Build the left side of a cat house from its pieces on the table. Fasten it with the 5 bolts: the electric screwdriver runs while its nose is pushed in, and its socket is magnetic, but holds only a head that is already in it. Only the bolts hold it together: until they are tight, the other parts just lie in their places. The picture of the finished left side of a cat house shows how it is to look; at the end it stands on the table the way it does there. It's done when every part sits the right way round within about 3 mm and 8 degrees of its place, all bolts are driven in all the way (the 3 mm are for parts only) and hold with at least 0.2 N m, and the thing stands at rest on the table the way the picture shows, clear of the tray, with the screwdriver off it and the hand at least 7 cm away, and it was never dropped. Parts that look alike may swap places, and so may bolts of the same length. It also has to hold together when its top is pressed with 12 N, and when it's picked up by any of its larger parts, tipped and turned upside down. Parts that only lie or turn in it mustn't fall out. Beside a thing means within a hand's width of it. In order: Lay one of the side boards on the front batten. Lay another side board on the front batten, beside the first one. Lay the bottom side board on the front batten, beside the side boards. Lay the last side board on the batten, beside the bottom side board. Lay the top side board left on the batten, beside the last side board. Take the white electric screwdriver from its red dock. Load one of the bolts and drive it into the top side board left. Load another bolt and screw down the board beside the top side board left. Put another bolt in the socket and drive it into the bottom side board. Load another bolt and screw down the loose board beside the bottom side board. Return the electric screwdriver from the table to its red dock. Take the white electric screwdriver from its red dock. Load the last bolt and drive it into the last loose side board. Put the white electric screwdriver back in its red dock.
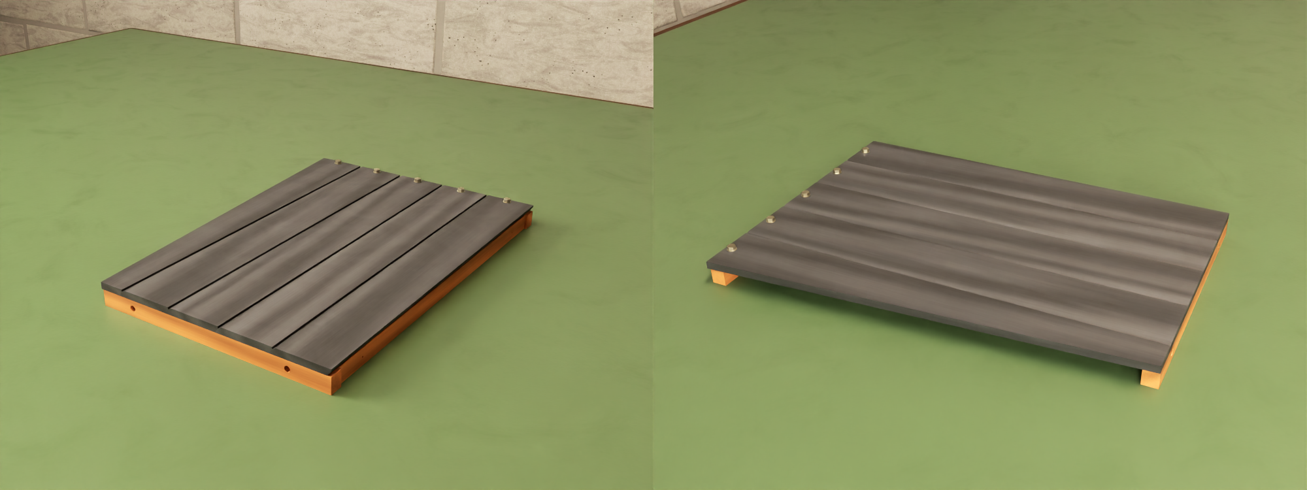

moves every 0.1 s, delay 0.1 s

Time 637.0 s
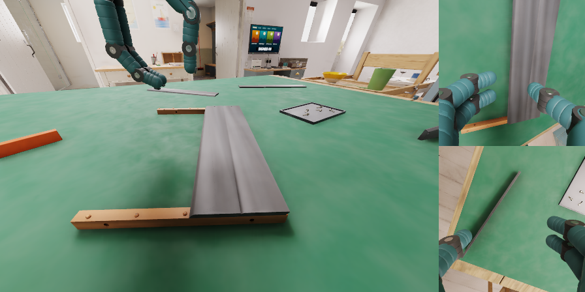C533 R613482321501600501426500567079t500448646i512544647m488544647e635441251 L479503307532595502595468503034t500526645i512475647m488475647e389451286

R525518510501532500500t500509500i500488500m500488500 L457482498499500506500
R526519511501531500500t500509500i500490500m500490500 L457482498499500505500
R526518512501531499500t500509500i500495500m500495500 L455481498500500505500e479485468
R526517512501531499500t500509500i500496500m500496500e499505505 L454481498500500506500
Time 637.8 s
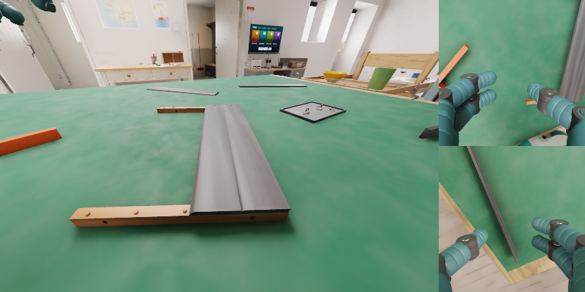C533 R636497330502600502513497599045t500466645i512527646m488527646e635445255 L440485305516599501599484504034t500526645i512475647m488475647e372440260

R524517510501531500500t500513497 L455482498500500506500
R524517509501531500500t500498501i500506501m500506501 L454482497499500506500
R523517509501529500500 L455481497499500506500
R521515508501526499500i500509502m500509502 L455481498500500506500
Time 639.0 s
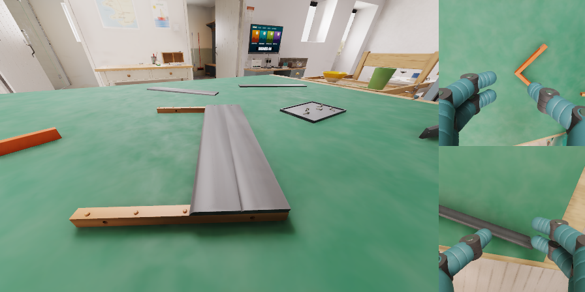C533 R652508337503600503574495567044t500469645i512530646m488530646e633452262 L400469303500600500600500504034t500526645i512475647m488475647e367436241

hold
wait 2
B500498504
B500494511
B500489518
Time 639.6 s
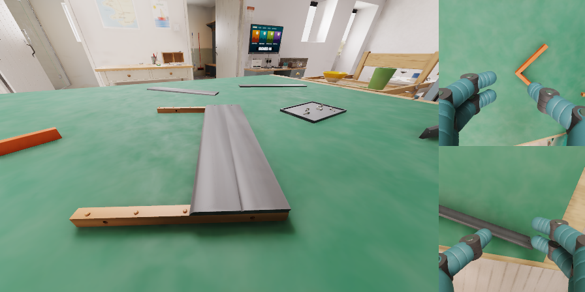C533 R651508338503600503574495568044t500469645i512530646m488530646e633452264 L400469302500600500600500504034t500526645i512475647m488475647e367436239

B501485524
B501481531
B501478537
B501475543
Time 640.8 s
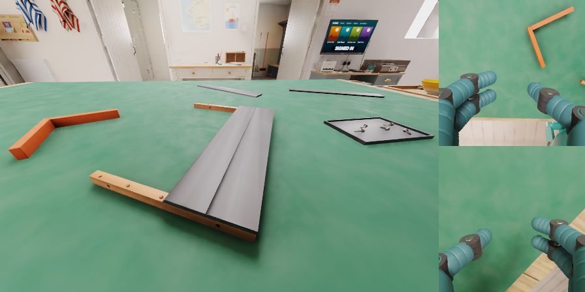C533 R653509345503600503571495570044t500469645i512530646m488530646e638453273 L403470302500600501600500508034t500526645i512475647m488475647e374437235

B503462564
B503463562
B502465560
B502467557
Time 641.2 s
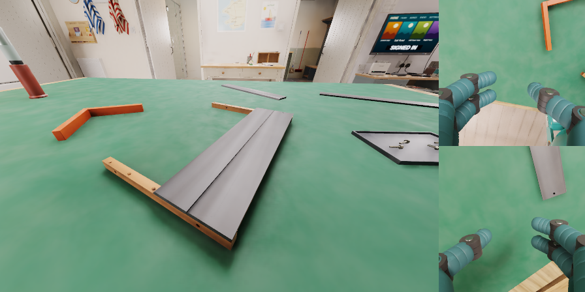C532 R651510344503600503571496570044t500469645i512530646m488530646e635453272 L401471300500600501600500508034t500526645i512475647m488475647e371438233

B502469553
B502471549
B501474544
B501477538
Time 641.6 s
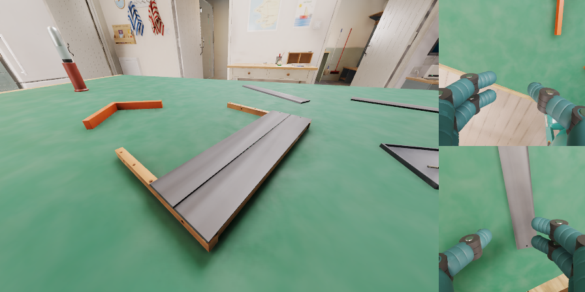C533 R646511344503600503572496569044t500469645i512530646m488530646e630454271 L396472302500600501600500507034t500526645i512475647m488475647e365439237

B501481532
B501485526
B500489519
B500493512
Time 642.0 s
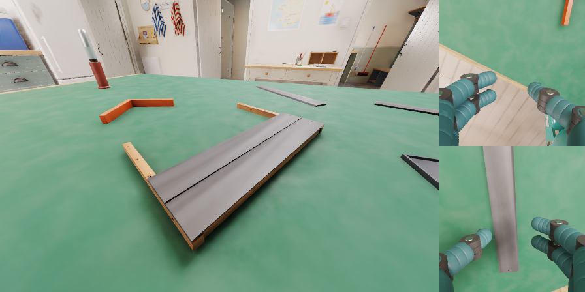C533 R652509341503600503572496569044t500469645i512530646m488530646e635453267 L401470300500600500600500507034t500526645i512475647m488475647e370437235

B500497505
hold
hold
hold
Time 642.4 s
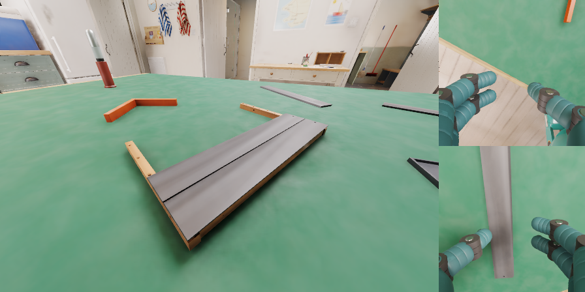C533 R652509339503600503573495568044t500469645i512530646m488530646e635452264 L401470301500600500600500505034t500526645i512475647m488475647e369437238

hold
hold
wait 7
R500503499
R501508496
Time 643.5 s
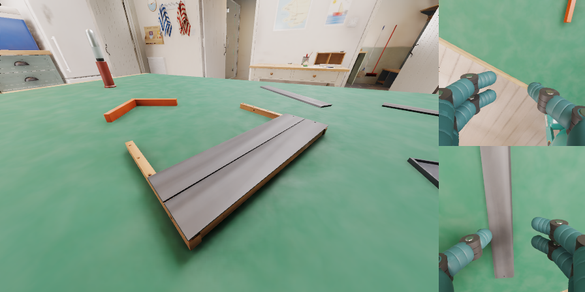C533 R652510339503600503573495568044t500469645i512530646m488530646e635453264 L402470301500600500600500506034t500526645i512475647m488475647e369437238

R502515493500501500500
R503522491500502500500
R503525493
R502525495
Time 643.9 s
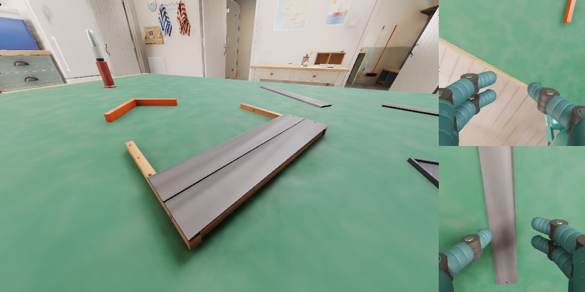C533 R654518336503600503574495567044t500469645i512530646m488530646e637454261 L402470301500600500600500506034t500526645i512475647m488475647e369437238

R501522497
R500516499
R499509500
R499504501
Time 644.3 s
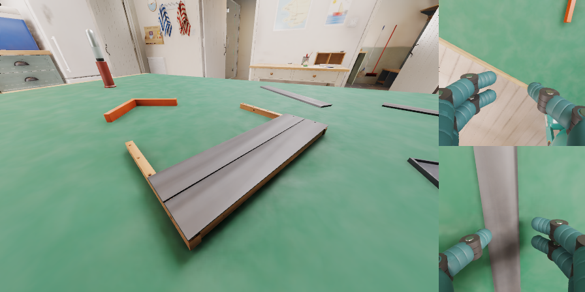C533 R654525335503600503574495567044t500469645i512530646m488530646e637456261 L402470301500600500600500506034t500526645i512475647m488475647e369437238

hold
hold
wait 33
R500501500
R499503500
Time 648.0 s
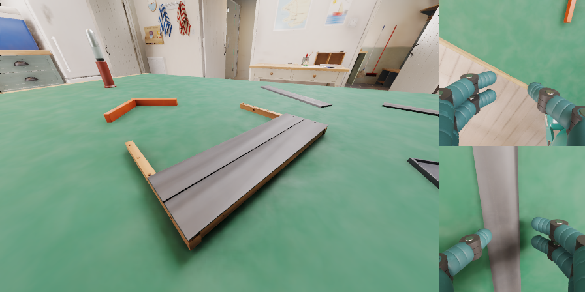C533 R654526335503600503574495567044t500469645i512530646m488530646e637456261 L402470301500600500600500506034t500526645i512475647m488475647e369437238

R499505500500501500500
R499505500
R499504500
R499504500
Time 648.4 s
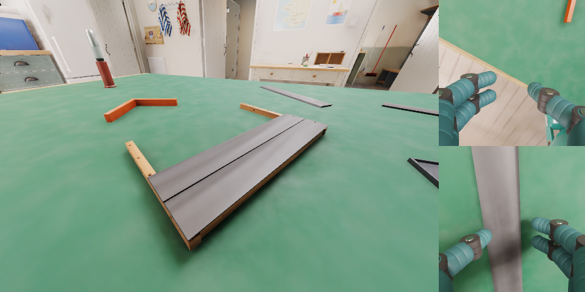C533 R653527335503600503575495566044t500469645i512530646m488530646e637457261 L402470301500600500600500506034t500526645i512475647m488475647e369437238

R499505500
R500506500
R500506500
R500505500
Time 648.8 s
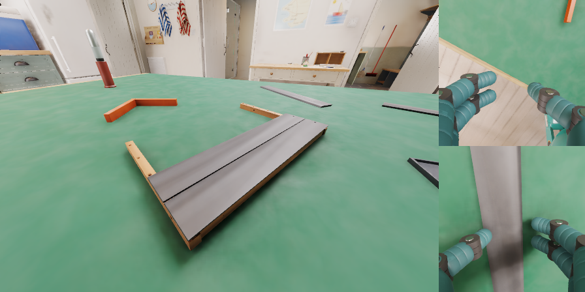C533 R653530335503600503575495566044t500469645i512530646m488530646e637457261 L402470301500600500600500506034t500526645i512475647m488475647e369437238

R500500500
Rt500500501
hold
Rt500500501
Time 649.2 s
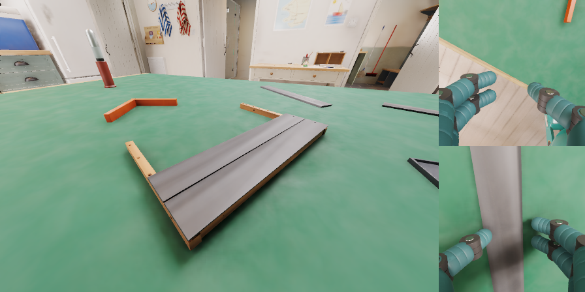C533 R653529335503600503575496566043t500469645i512530646m488530646e637457261 L402470301500600500600500506034t500526645i512475647m488475647e369437238

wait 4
Rt500499500
R500502500
R500504500
R499504500
R499504499
R498504499
R497505499
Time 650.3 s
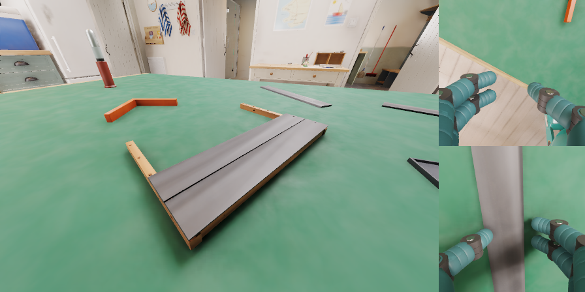C533 R652530335503600503575496566042t500470645i512530646m488530646e637457261 L402470301500600500600500506034t500526645i512475647m488475647e369437238

R497505498t500497501
R497504498t500500501i500497500m500497500
R498504498499500501500t500502500i500498500m500498500
R498504498t500503500
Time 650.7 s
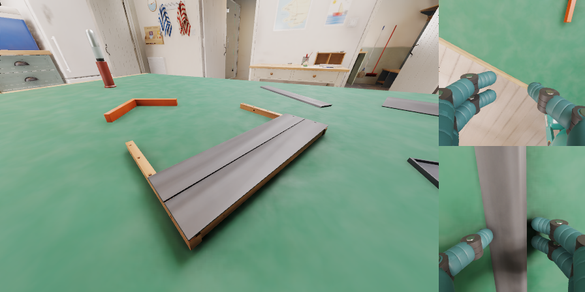C533 R651530334503600503574496567041t500470645i512528646m488528646e637457260 L402470301500600500600500506034t500526645i512475647m488475647e369437238

R498504498499500501500
R498503498t500501500
R498502498
R498500498t500501500i500497500m500497500
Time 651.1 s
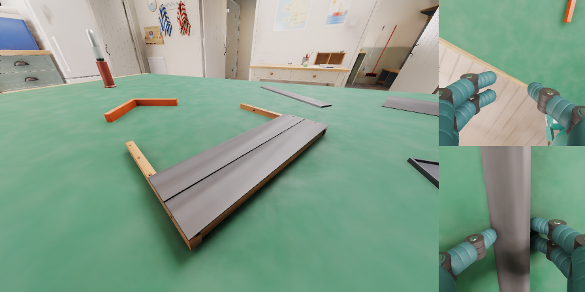C533 R650531333502600502575498567036t500475644i512528646m488528646e637457260 L402470301500600500600500506034t500526645i512475647m488475647e369437238

R498498498501500499500
R498496499502500498500
R499494499t500502500i500498500m500498500
R499493499i500498500m500498500
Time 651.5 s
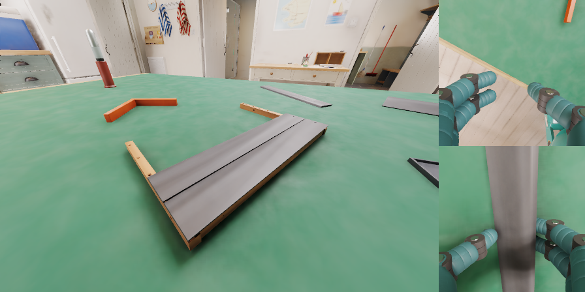C533 R650530332503600503574495567033t500475645i512525646m488525646e638455258 L402470301500600500600500506034t500526645i512475647m488475647e369437238

R499494499
R498495499t500501500i500498500m500498500
R497497498t500502500
R497498498i500498500m500498500
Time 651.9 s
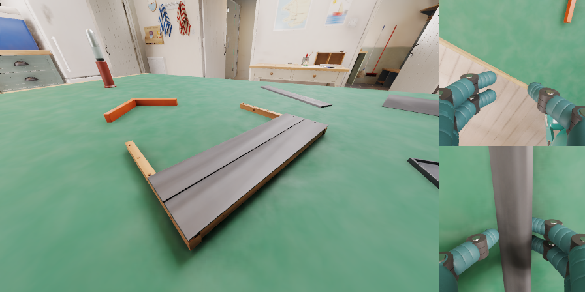C533 R649527332503600503574495567029t500477644i512523646m488523646e638454257 L402470301500600500600500506034t500526645i512475647m488475647e369437238

R499499498
Rt500501500i500498500m500498500
R500500500t500501500
Rt500501500
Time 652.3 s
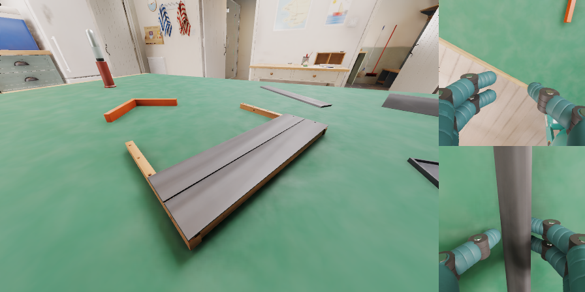C533 R649527331503600503574495567026t500479644i512521646m488521646e638453257 L402470301500600500600500506034t500526645i512475647m488475647e369437238

Rt500502500i500499500m500499500
Ri500499500m500499500
Ri500498500m500498500
R499500500t500506499i500495499m500495499
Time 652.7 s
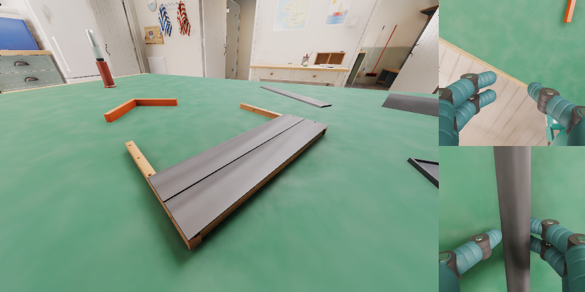C533 R648527331503600503574495567023t500481644i512520646m488520646e638453257 L402470301500600500600500506034t500526645i512475647m488475647e369437238

R499500499t500511496i500490497m500490497
R499499499t500514495i500488496m500488496
Rt500511496i500490497m500490497
R500497500t500507498i500493498m500493498
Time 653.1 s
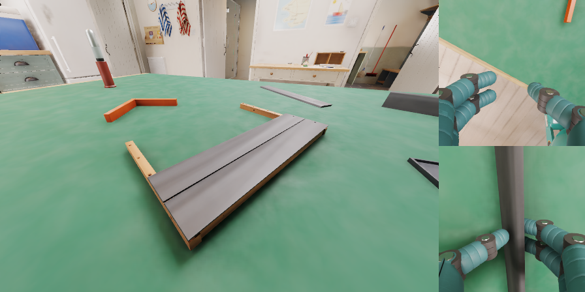C533 R648527331503600503574495567003t500491641i512511644m488511644e638453256 L402470301500600500600500506034t500526645i512475647m488475647e369437238

R500493500t500507498
R500491500i500494499m500494499
R500492500t500508497
R500495500t500509496i500493498m500493498
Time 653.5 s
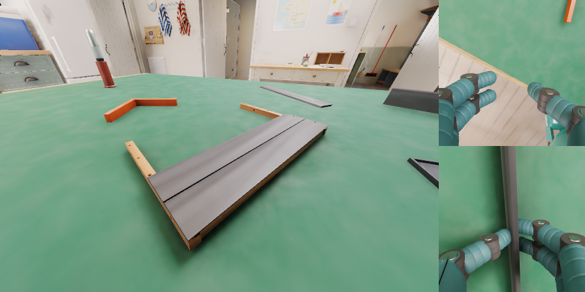C533 R648524331503600503574495567001t500492642i512510644m488510644e638452256 L402470301500600500600500506034t500526645i512475647m488475647e369437238

Rm500492497
R501499500t500510496i500492497
hold
R500500500
